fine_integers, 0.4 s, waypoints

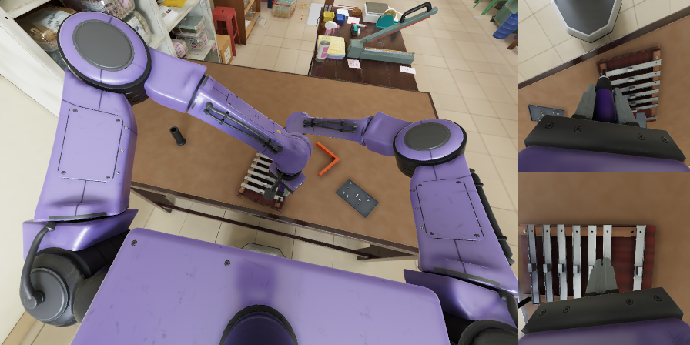R 554 30 71, 1 35 -94, 100 -1 0, 1. L 358 -23 168, 3 -1 -100, 58 81 0, 31. Base. Camera 113 12 703, 47 9 -88, 19 -98 0
55366,3014,7124,-20375,-20243,-3683,128,35839,-2264,16790,9495,29653,-71,3096,0,0,0

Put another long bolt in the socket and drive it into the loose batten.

55400,2974,7129,-20372,-20240,-3681,564,35842,-2274,16544,9616,29637,-175,2092,-5,0,-2
